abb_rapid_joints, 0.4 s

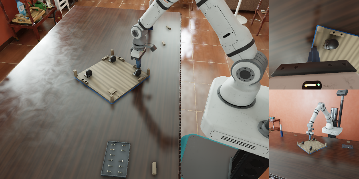R joints 12 41 104 0 35 168, 584 -113 37, 0 0 -100, 0 100 0, 0. Torso joints 455. Base. Camera 208 808 776, 29 -67 -68, -92 -40 0
MoveAbsJ [12.1,41.2,103.7,-0.3,35.1,168.1], vmax, fine, tool0;
g_MoveTo 0.0;
Set_torso [455.0];
Set_base [0.0,0.0,0.0];

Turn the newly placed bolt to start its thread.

MoveAbsJ [12.1,41.0,103.7,-0.3,35.2,168.1], vmax, fine, tool0;
g_MoveTo 14.0;
